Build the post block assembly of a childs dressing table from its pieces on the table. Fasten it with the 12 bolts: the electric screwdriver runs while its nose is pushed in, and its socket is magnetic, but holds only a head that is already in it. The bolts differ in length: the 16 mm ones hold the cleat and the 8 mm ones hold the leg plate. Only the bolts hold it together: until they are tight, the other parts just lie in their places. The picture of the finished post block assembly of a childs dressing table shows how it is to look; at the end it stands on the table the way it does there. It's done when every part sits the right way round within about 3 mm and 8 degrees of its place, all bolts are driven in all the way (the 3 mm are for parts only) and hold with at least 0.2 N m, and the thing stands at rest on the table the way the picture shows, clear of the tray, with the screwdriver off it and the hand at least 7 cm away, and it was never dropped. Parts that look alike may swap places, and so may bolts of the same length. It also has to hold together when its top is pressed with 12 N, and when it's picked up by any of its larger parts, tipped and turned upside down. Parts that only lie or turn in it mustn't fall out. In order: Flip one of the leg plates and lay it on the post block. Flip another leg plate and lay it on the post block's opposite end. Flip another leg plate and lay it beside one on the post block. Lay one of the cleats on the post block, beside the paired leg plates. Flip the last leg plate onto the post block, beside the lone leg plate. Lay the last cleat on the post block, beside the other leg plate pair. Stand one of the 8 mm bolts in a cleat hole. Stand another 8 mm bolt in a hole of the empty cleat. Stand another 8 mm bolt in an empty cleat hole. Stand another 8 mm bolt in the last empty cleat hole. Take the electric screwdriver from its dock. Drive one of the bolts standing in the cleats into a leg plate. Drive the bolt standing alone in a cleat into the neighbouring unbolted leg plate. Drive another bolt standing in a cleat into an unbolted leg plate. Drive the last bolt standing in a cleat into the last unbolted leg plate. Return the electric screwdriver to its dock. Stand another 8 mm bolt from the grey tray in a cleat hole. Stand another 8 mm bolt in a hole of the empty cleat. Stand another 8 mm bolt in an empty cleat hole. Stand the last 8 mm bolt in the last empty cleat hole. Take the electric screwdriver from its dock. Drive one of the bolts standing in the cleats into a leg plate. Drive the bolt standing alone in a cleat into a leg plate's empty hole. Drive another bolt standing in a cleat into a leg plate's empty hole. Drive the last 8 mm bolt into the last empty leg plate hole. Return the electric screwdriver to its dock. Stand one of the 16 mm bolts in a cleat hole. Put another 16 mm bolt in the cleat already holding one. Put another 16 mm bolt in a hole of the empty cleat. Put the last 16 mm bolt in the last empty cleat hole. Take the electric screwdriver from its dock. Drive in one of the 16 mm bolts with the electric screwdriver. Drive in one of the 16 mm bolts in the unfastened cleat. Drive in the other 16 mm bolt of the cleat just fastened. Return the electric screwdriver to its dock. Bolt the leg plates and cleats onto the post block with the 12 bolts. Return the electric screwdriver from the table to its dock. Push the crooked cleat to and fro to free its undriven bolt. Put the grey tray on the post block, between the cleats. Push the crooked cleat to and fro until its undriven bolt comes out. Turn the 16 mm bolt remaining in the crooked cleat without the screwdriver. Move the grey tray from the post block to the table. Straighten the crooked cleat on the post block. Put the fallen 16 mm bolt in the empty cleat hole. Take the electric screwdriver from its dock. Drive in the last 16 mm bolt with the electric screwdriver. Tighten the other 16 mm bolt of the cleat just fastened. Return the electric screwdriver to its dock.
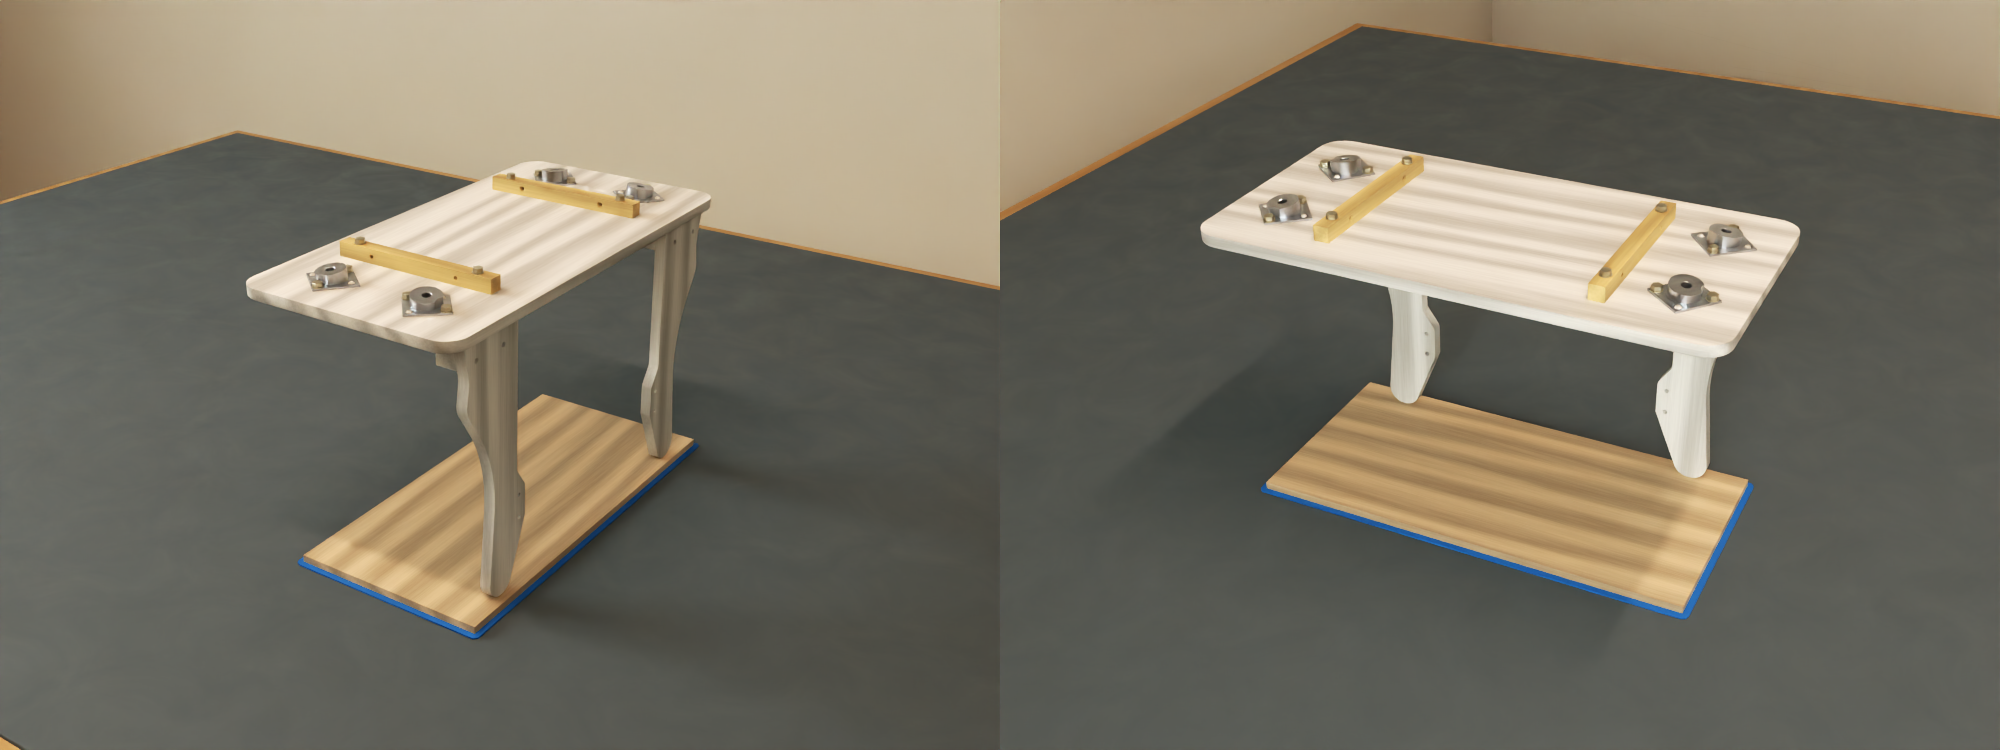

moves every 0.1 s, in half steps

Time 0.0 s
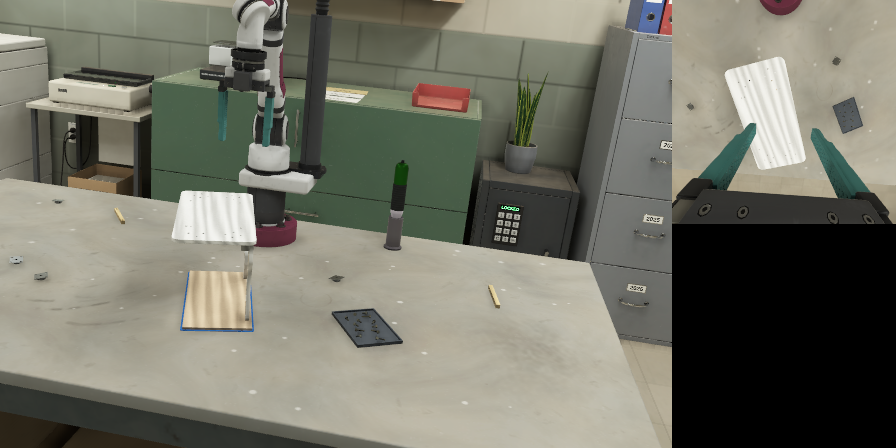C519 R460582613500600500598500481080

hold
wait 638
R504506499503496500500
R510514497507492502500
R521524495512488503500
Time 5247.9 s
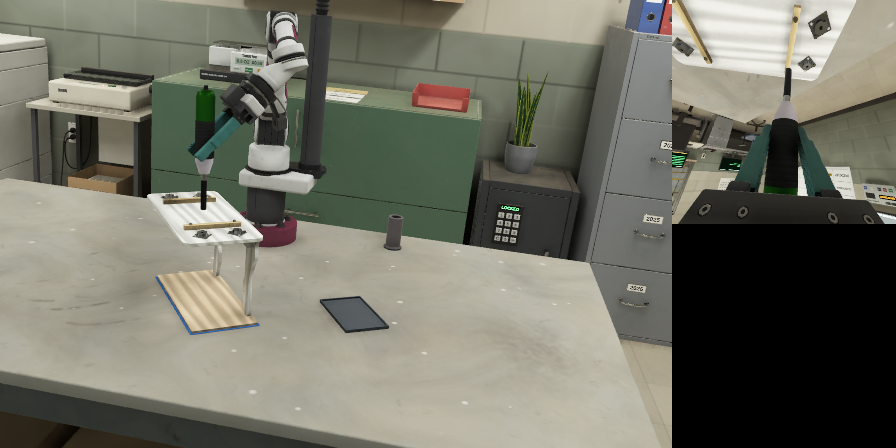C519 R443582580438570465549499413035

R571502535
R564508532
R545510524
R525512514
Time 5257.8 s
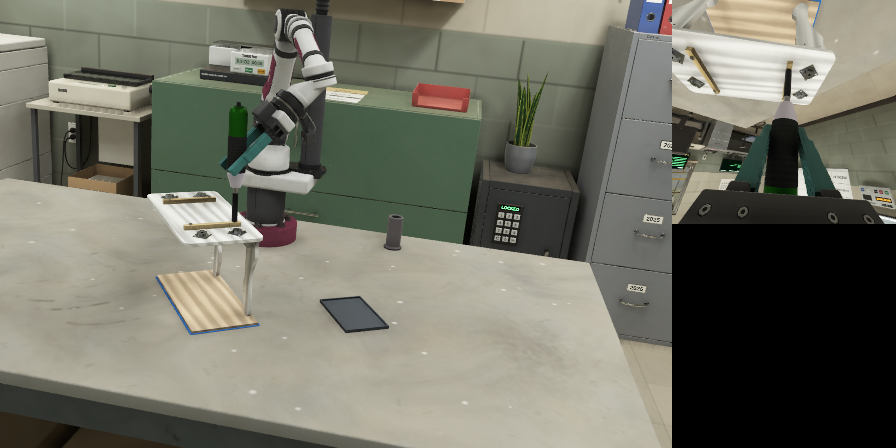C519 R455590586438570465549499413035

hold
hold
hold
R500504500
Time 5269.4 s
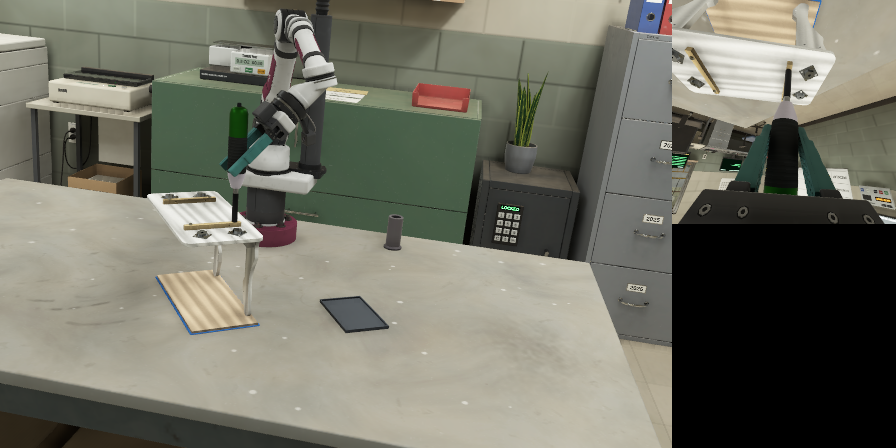C519 R456590586438570465549500413035

R500486500
R500480500
R500470497
R501468494
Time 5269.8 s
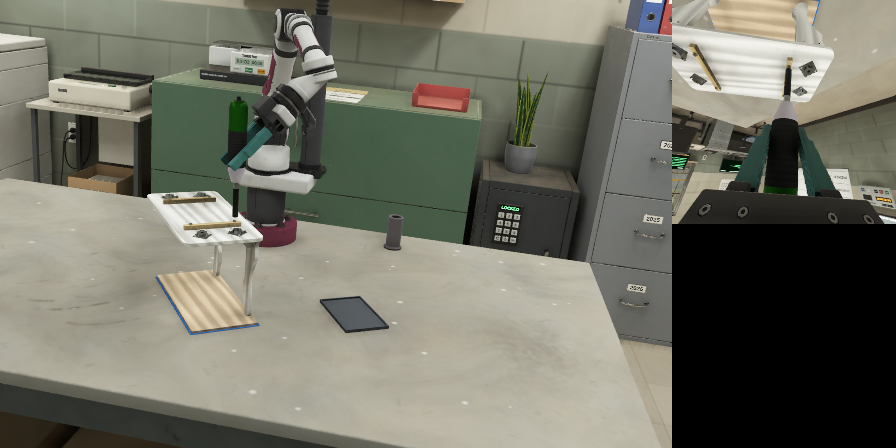C519 R456586586438571465549500413035

R497472480
R496482461
R495498454
R497510455
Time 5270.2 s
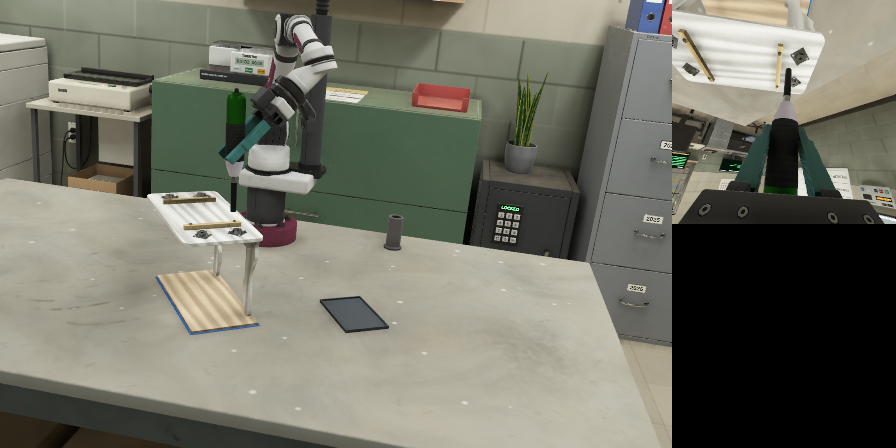C519 R455583581438571466548500412035

R497516470
R500516487
R502512499
R501508502
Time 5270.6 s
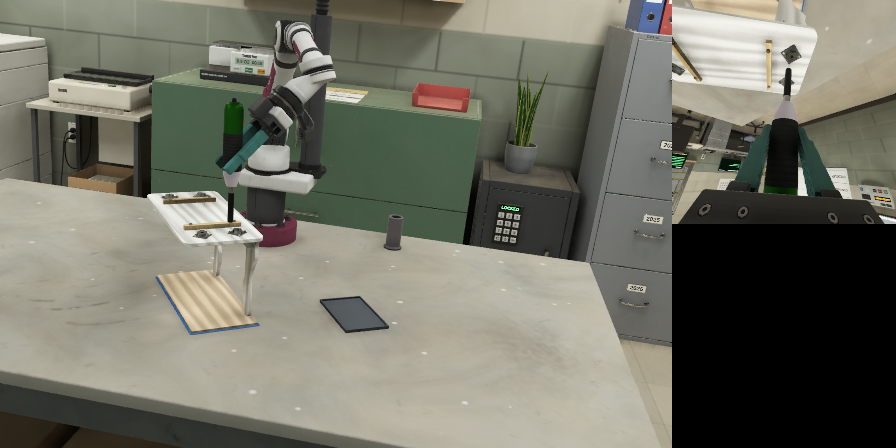C519 R455587575438570465549500413035

hold
R500500500
hold
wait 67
R502502499
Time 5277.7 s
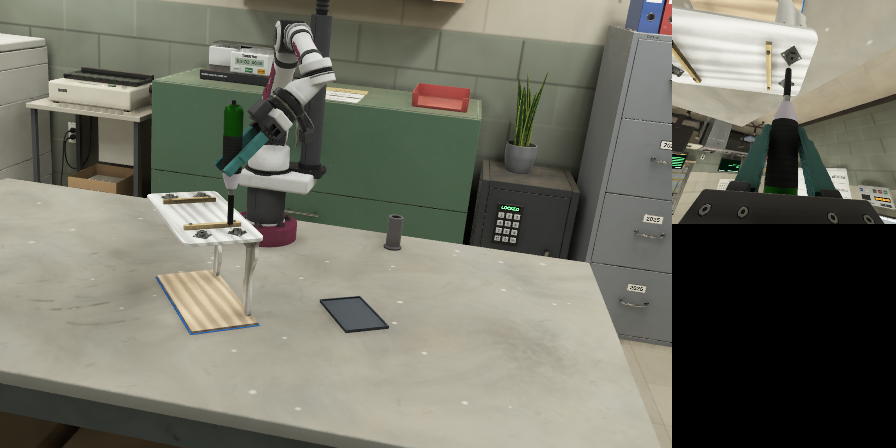C519 R455587575438570465549499413035

R502504499
R500506500
R500506500
R500506500
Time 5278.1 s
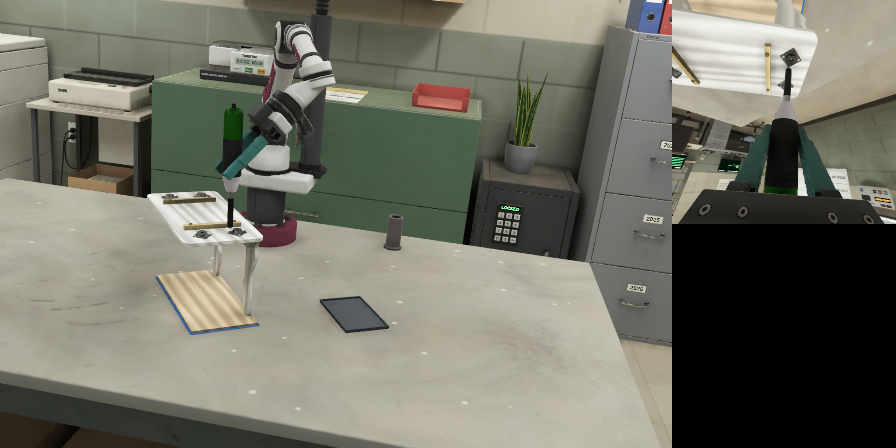C519 R455589575438570465549499413035

R501504502
R501504502
R501504502
R501506502
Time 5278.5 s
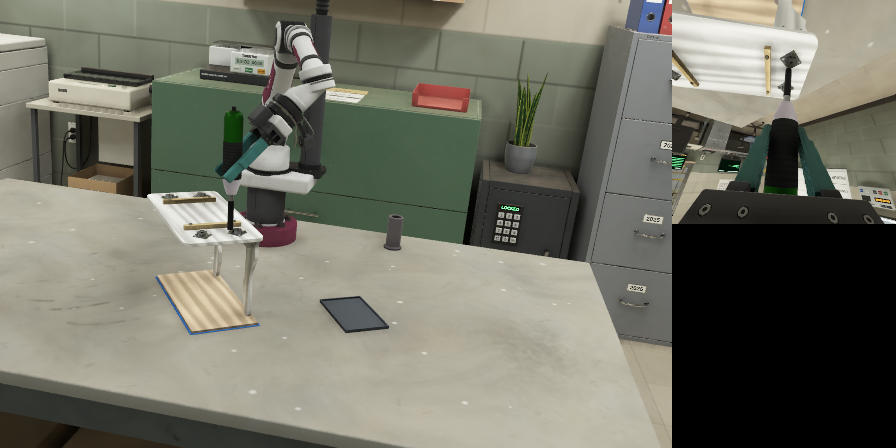C519 R455590575438570465549500413035

R500504500
R500504500
R500504500
R500504500
